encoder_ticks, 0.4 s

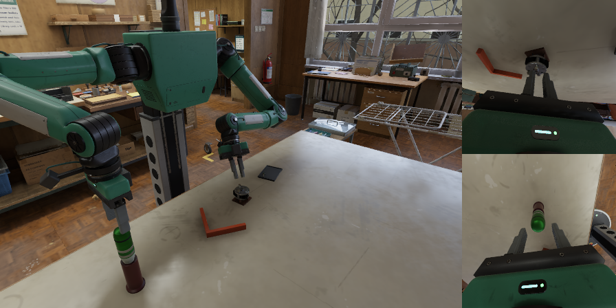R joints 108 77 -121 101 -89 77 112, 515 -520 216, 0 0 -100, -100 -1 0, 54. L joints 39 22 -80 120 12 -86 62, 446 -34 88, 52 -24 -82, 42 91 0, 17. Torso joints 688. Base. Camera 1014 -663 602, -62 64 -45, 72 69 -2
3282,2930,675,3199,1041,2922,3326,54,2492,2298,1138,3416,2182,1074,2751,17,688,0,0,2048

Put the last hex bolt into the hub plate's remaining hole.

3282,2930,675,3199,1041,2922,3326,54,2568,2417,1153,3441,2457,1079,2541,17,688,0,0,2048
